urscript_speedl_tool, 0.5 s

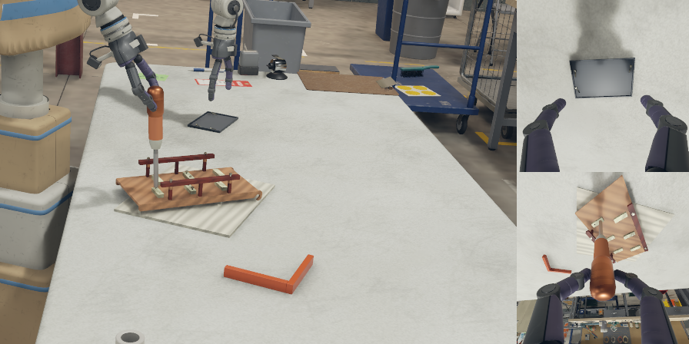R -166 510 1675, 52 86 -4, 12 -3 99, 29, tips 0 -24 145, 0 21 146. L -45 641 2262, 0 100 0, 32 0 95, 114, tips 0 66 146, 0 -65 147. Base. Camera 739, 3 36 93, 100 -9 0

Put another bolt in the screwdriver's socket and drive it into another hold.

speedl(in_tool([-0.004, 0.000, -0.007, 0.00, 0.00, 0.00]), a=5) # right
rq_move(227) # right
set_thumb([0.000, 0.000, 0.000]) # right
set_index([0.000, 0.000, 0.000]) # right
speedl(in_tool([0.000, 0.000, 0.000, 0.00, 0.00, 0.00]), a=5) # left
rq_move(24) # left
set_thumb([0.000, 0.000, 0.000]) # left
set_index([0.000, 0.000, 0.000]) # left
set_base([0.000, 0.000, 0.000])
